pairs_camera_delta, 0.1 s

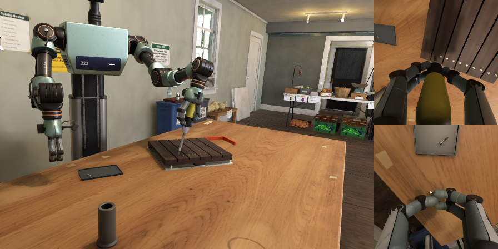R -456 127 914, -1 99 14, 57 11 -81, 0, tips 0 -4 129, 12 4 130, -12 3 130. L 1 -10 1100, -27 96 7, 78 18 60, 23, tips 0 20 145, 12 -18 146, -12 -21 146. Base. Camera 1168, 5 -98 -21

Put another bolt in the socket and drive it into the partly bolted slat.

R: position x=+0 y=+0 z=+0 thumb thumb_x=+0 thumb_y=+4 thumb_z=-3 index index_x=+0 index_y=-3 index_z=-2 middle middle_x=+0 middle_y=-3 middle_z=-1 | L: position x=-1 y=+0 z=+1 rotation rx=+0.1 ry=-1.0 rz=-0.2 grip=-15 thumb thumb_x=+0 thumb_y=-21 thumb_z=-9 index index_x=+0 index_y=+14 index_z=-5 middle middle_x=+0 middle_y=+17 middle_z=-7 | base forward=+0 left=+0 turn_left=+0.0
